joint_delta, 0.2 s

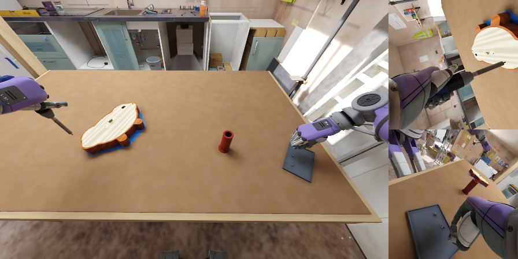R joints 88 70 -70 69 121 -80 -100, 459 -407 805, 0 0 -100, -1 100 0, 0, tips 17 39 106, 19 51 108, 6 43 71, -10 40 63. L joints 111 102 -88 127 18 -36 -1, 504 476 1018, 61 71 -36, -75 66 2, 0, tips 63 -97 79, 20 -30 76, 5 -28 63, -11 -27 55. Torso joints 374. Base. Head 0 50. Camera 180 0 1249, 64 0 -77, 0 -100 0

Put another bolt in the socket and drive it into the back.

R500500500500500500500500t500501499i500499500m500500500r500500500 L490484445490397505585501t501501500i501499493m500497495r500497496 B500500500
